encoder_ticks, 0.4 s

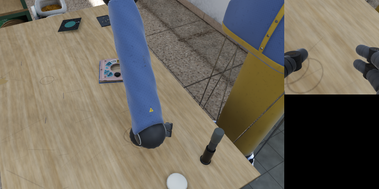R joints 88 -4 -132 82 -80 32 27, 573 -19 859, -50 -44 -75, -74 67 10, 87, tips 0 -56 176, 15 54 178, -15 54 178. Torso joints 857. Base. Camera 889 438 1696, -32 -58 -75, -88 47 1
3053,2003,544,2979,1134,2408,2361,87,0,-56,176,15,54,178,-15,54,178,857,0,0,2048

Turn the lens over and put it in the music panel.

3076,1912,456,2810,1158,2757,2458,94,0,-59,176,15,57,178,-15,57,178,806,0,0,2048
